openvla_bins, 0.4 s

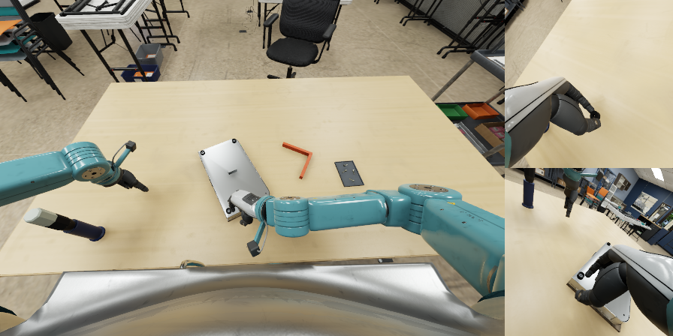R -43 142 528, -22 59 77, -62 -70 36, 19, tips 15 23 124, 15 70 125, 6 43 74. L -375 67 596, 39 53 75, 86 9 -51, 7, tips 15 -31 125, 16 -60 125, 7 -44 67. Base. Head -1 58. Camera 1369, 0 -53 -85

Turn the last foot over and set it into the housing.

129 122 126 125 121 139 49 128 128 128 128 128 128 128 128 128 139 123 124 125 138 119 0 128 128 128 128 128 128 128 128 128 128 128 128 128 128
